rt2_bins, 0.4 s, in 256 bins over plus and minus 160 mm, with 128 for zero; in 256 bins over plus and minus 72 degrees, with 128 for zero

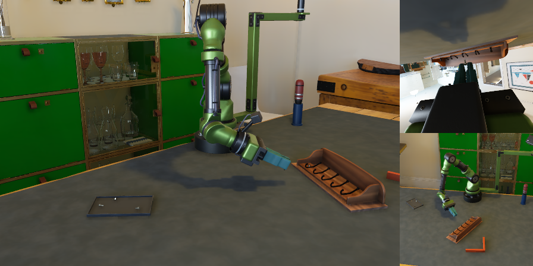R 350 -94 61, 64 65 -42, -71 70 1, 6. Camera 920 -933 443, -71 65 -29, 68 74 0

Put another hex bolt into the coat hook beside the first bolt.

0 154 180 126 142 115 146 246
